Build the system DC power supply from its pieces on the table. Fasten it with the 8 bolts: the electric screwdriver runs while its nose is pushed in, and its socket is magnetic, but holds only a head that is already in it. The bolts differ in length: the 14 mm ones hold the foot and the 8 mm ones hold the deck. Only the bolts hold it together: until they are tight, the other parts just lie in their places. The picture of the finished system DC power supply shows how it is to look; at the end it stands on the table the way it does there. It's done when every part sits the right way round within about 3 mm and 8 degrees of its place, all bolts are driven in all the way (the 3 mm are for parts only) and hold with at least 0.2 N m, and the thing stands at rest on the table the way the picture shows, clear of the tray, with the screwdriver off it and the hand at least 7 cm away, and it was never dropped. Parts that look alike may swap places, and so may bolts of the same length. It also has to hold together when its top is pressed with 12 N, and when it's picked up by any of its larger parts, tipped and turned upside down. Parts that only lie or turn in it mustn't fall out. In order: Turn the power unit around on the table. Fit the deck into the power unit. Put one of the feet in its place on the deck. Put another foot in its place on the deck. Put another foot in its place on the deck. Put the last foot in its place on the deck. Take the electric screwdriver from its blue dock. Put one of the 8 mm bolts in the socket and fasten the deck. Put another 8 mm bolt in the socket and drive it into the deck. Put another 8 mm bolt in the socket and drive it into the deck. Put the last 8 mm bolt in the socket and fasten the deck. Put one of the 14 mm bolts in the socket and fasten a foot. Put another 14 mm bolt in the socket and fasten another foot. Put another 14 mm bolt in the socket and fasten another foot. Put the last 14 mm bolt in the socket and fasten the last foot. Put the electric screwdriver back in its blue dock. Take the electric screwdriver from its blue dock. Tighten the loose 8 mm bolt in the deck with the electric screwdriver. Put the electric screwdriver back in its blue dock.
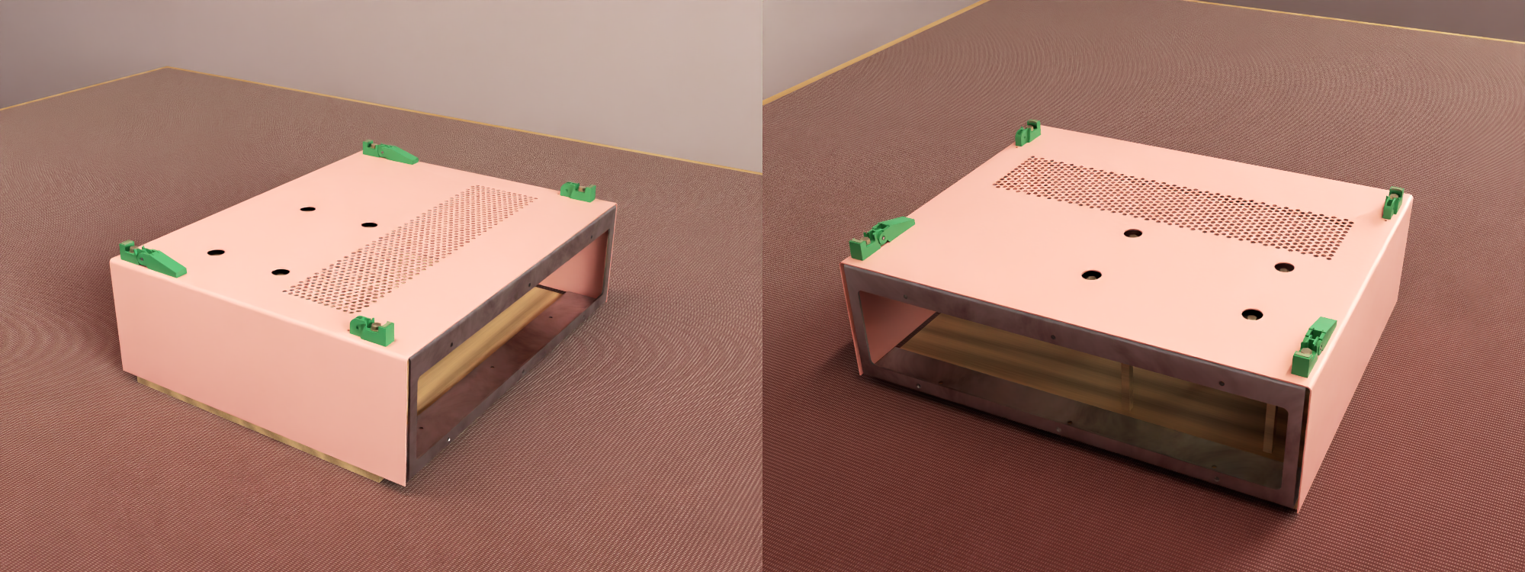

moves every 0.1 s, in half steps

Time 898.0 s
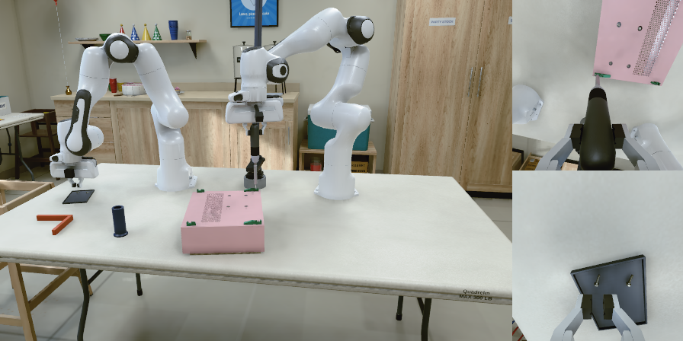C517 R307645676500600500599500488012e369500677 L501575609501600498402501483032e593489678

hold
hold
hold
hold
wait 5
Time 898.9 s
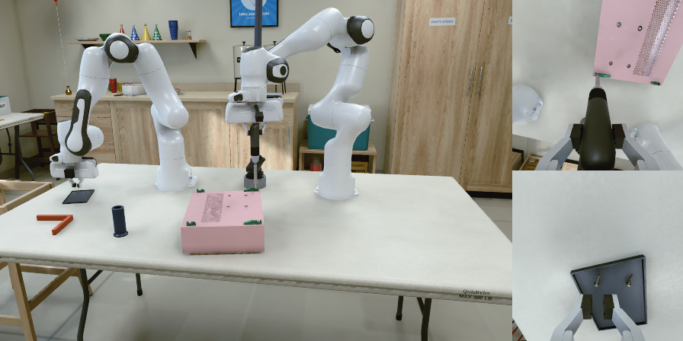C517 R307645676500600500599500488012e369500677 L501575609501600498402501483032e593489678

hold
hold
hold
hold
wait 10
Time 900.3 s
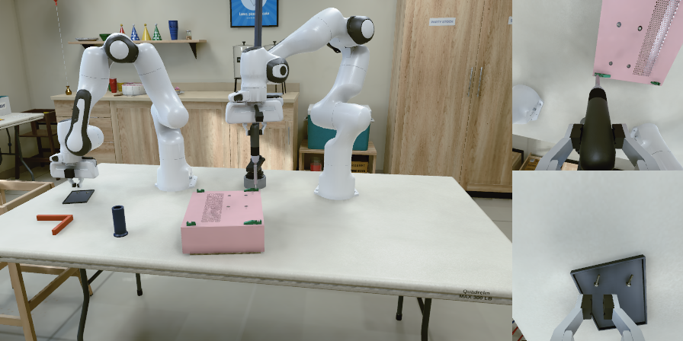C517 R307645676500600500599500488012e369500677 L501575609501600498402501483032e593489678

hold
hold
hold
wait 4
L500500500
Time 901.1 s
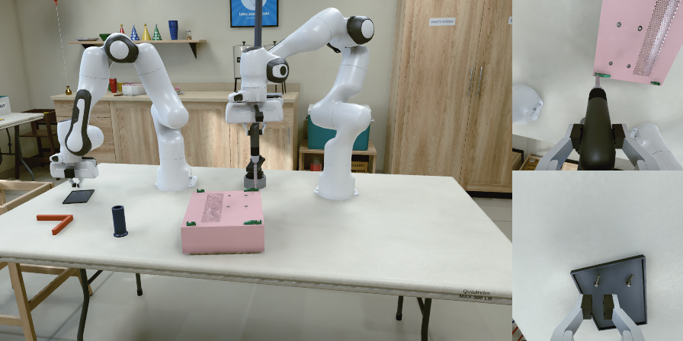C517 R307645676500600500599500488012e369500677 L501575609501600498402501483032e593489678

L500504498
L502506498
L502508500
L502506500
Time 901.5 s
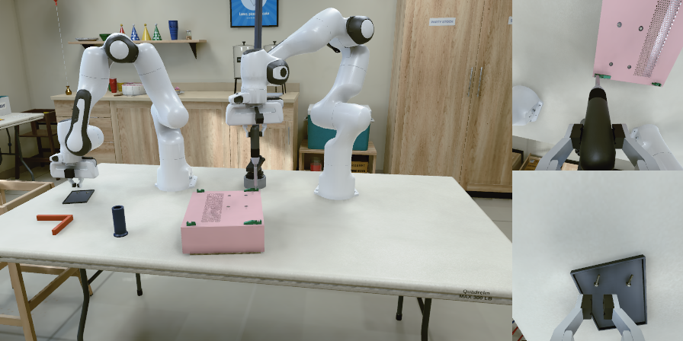C517 R307645676500600500599500488012e369500677 L501577609501600497402501483032e593489678

L500504500
hold
L500504502
hold
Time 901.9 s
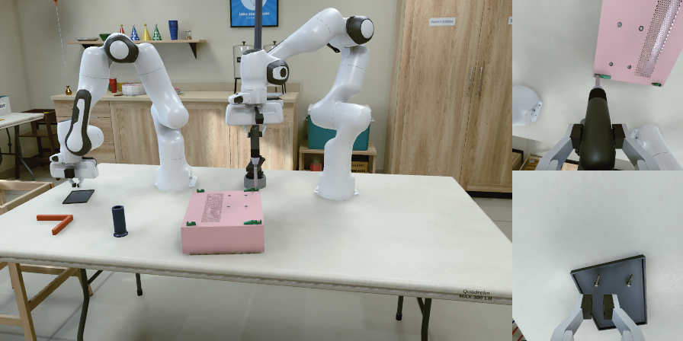C517 R307645676500600500599500488012e369500677 L501577609501600498402501483032e593489678

hold
hold
hold
hold
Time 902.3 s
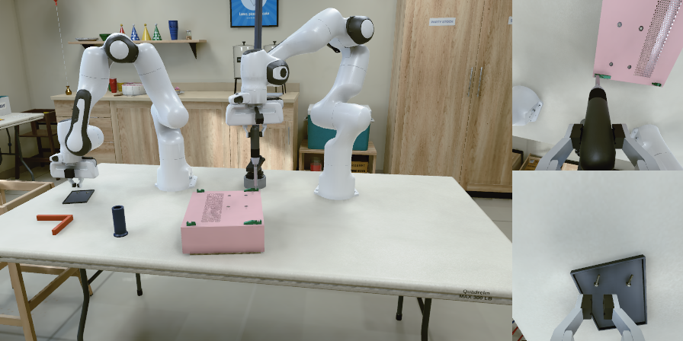C517 R307645676500600500599500488012e369500677 L501577609501600497402501483032e593489678

hold
hold
hold
hold
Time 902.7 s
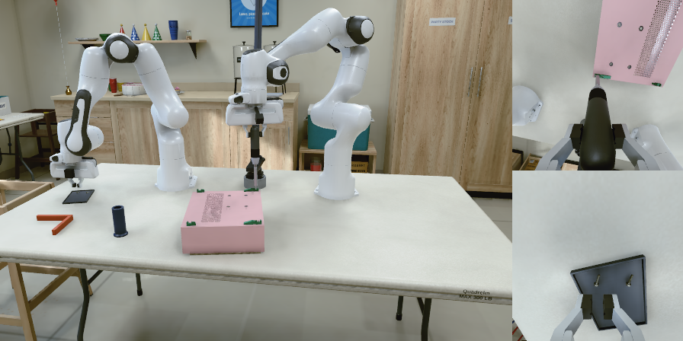C517 R307645676500600500599500488012e369500677 L501577609501600497402501483032e593489678

hold
hold
hold
hold
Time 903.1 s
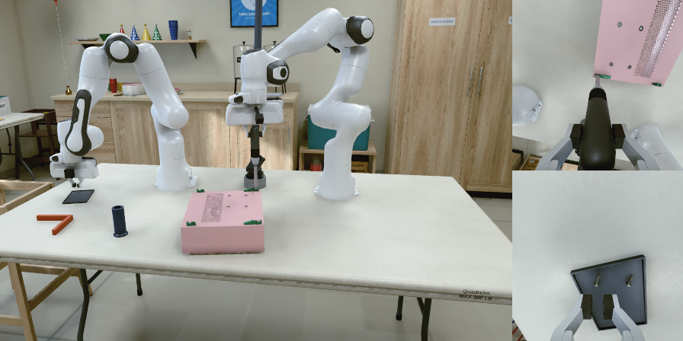C517 R307645676500600500599500488012e369500677 L501577609501600497402501483032e593489678

hold
hold
hold
hold
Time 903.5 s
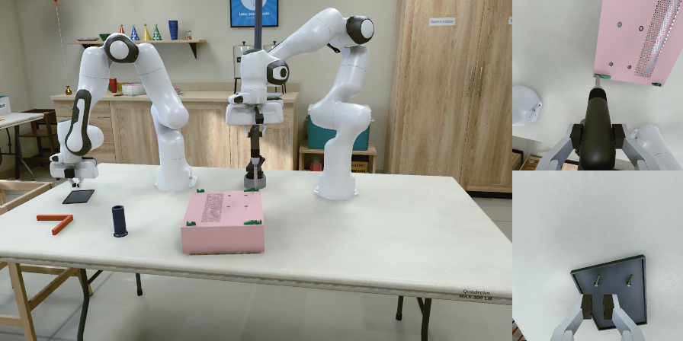C517 R307645676500600500599500488012e369500677 L501577609501600497402501483032e593489678

hold
hold
hold
hold
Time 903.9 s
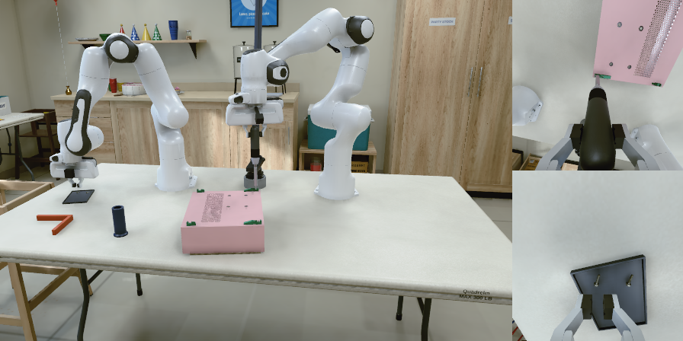C517 R307645676500600500599500488012e369500677 L501577609501600497402501483032e593489678

hold
hold
hold
hold
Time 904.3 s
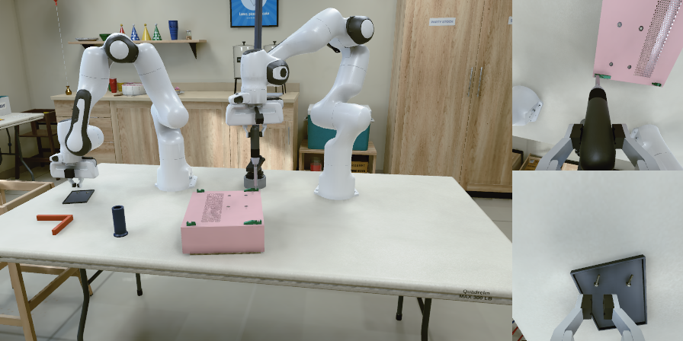C517 R307645676500600500599500488012e369500677 L501577609501600497402501483032e593489678

hold
hold
hold
hold
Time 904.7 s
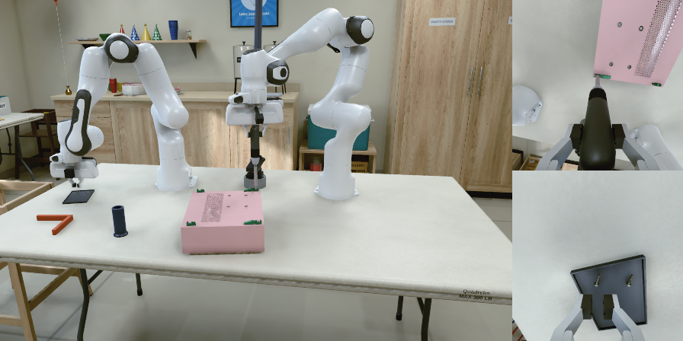C517 R307645676500600500599500488012e369500677 L501577609501600497402501483032e593489678

hold
hold
L500502500
L500496500
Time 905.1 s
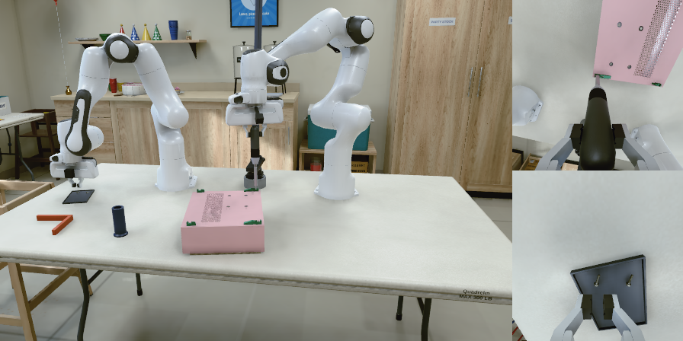C517 R307645676500600500599500488012e369500677 L501577609501600497402501483032e593489678

L502494500
hold
L500498500
L500502500
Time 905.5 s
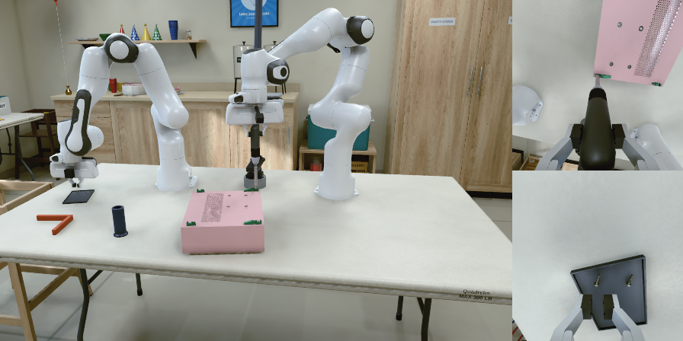C517 R307645676500600500599500488012e369500677 L501577609501600498402501483032e593489678

L500504500
hold
L500502500
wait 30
L500500500
L500496500
hold
L498496500
L498498500
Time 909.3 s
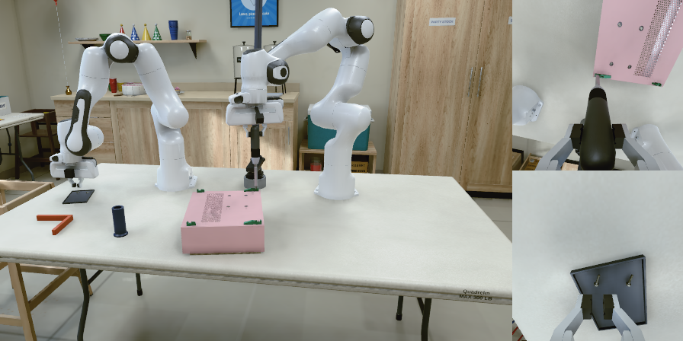C517 R307645676500600500599500488012e369500677 L501577609501600498402501483032e593489678

L498502500
hold
L500502500
hold
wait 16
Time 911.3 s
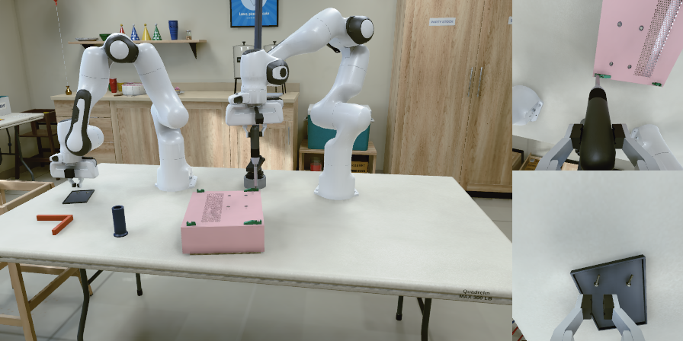C517 R307645676500600500599500488012e369500677 L501577609501600498402501483032e593489678

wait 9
L502498500
L502494500
L500488500
L498486500
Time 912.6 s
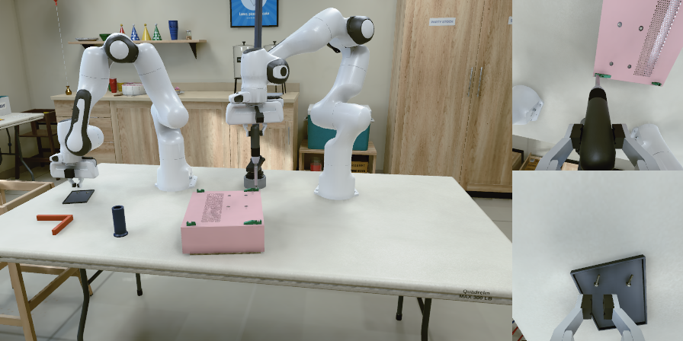C517 R307645676500600500599500488012e369500677 L501576609501600498402501483032e593489678

L500490500
hold
hold
hold
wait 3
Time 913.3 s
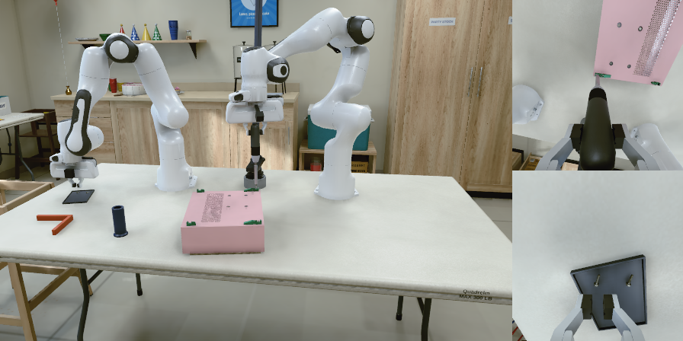C517 R307645676500600500599500488012e369500677 L501575609501600498402501483032e594489678

hold
hold
hold
hold
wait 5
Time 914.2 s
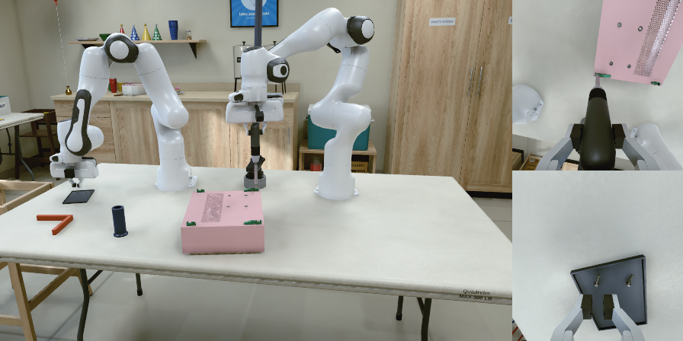C517 R307645676500600500599500488012e369500677 L501575609501600498402501483032e594489678

hold
hold
hold
hold
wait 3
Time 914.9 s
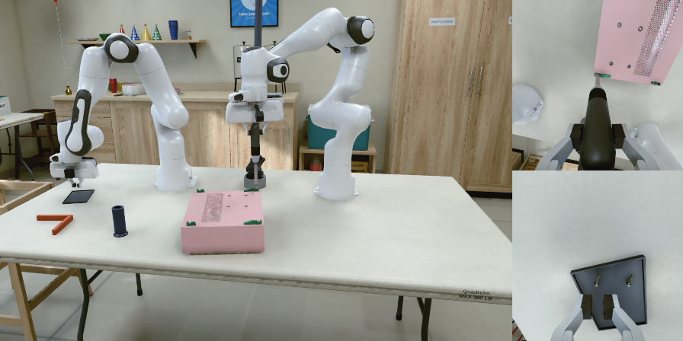C517 R307645676500600500599500488012e369500677 L501575609501600498402501483032e594489678

hold
hold
hold
hold
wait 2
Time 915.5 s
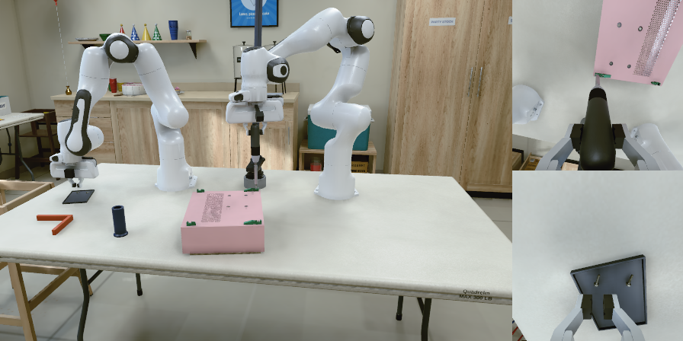C517 R307645676500600500599500488012e369500677 L501575609501600498402501483032e594489678

hold
hold
hold
hold
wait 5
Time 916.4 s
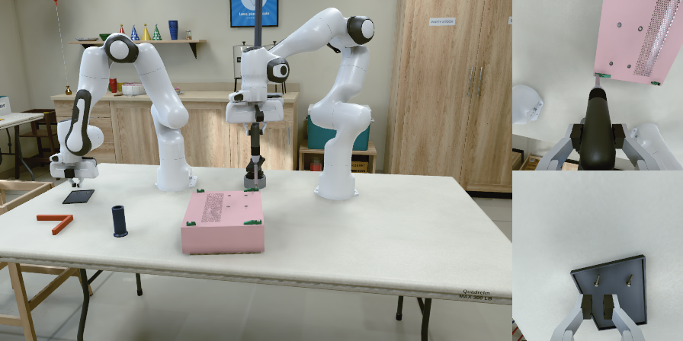C517 R307645676500600500599500488012e369500677 L501575609501600498402501483032e594489678

hold
hold
hold
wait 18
L500502498
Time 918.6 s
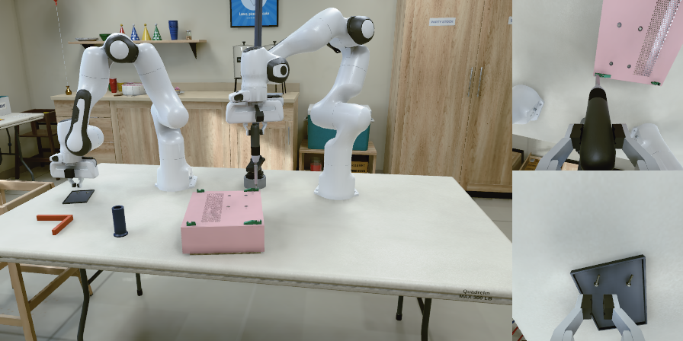C517 R307645676500600500599500488012e369500677 L501575609501600498402501483032e594489678

L500508498
L500510500
L500506500
L500504500
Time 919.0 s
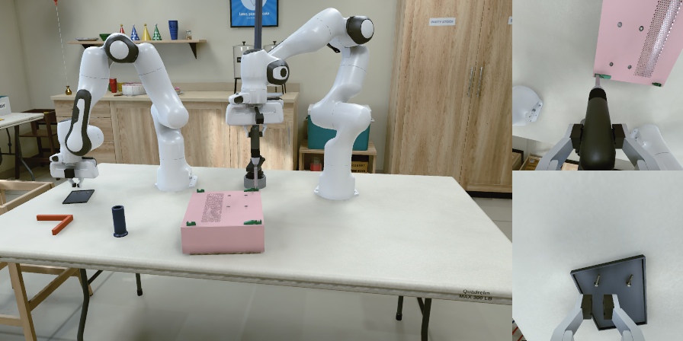C517 R307645676500600500599500488012e369500677 L501577609501600498402501483032e593489678

L500504500
hold
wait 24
L500498502
L500496502
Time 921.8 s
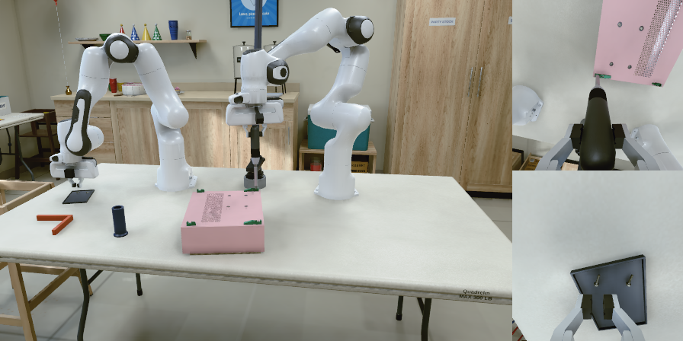C517 R307645676500600500599500488012e369500677 L501577609501600498402501483032e593489678

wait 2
L500500500
L500502500
hold
L500504500
hold
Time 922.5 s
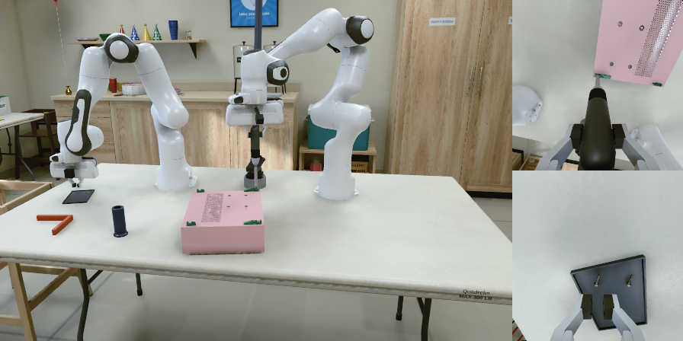C517 R307645676500600500599500488012e369500677 L501578609501600498402501483032e593489678

L500498500
hold
hold
L500498500
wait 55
L498498502
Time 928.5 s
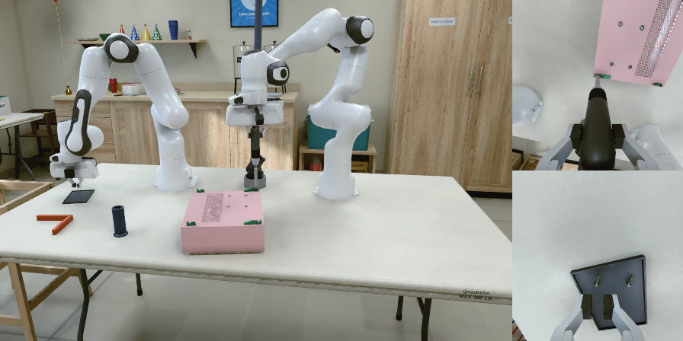C517 R307645676500600500599500488012e369500677 L501578609501600498402501483032e593489678

L497500503
L496504501
L500504498
L502504500
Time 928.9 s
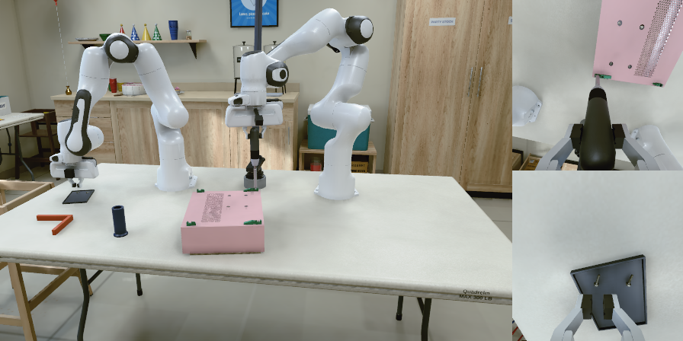C517 R307645676500600500599500488012e369500677 L501579609501600498402501483032e592489677

hold
hold
hold
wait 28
L498496500
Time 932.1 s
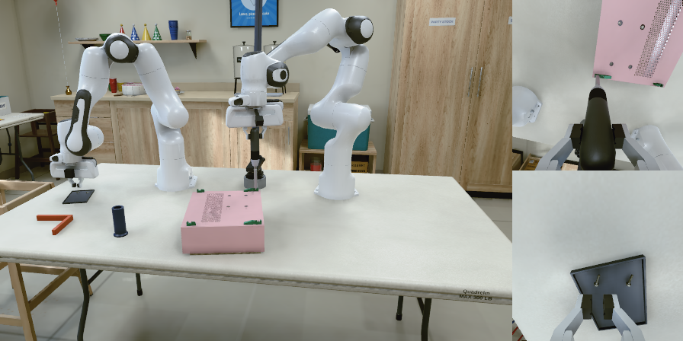C517 R307645676500600500599500488012e369500677 L501579610501600497402501483032e592489677

L498494500
L498498500
L500502500
hold
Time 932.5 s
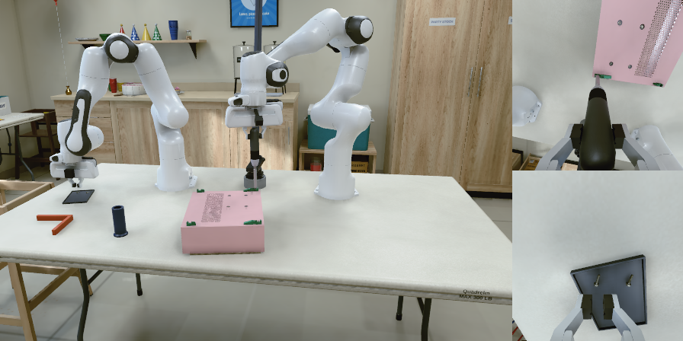C517 R307645676500600500599500488012e369500677 L501579610501600498402501483032e592489677

hold
hold
hold
hold
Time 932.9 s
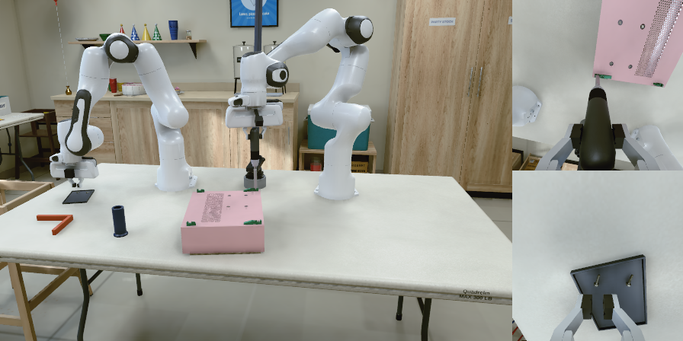C517 R307645676500600500599500488012e369500677 L501579610501600498402501483032e592489677

hold
hold
hold
hold
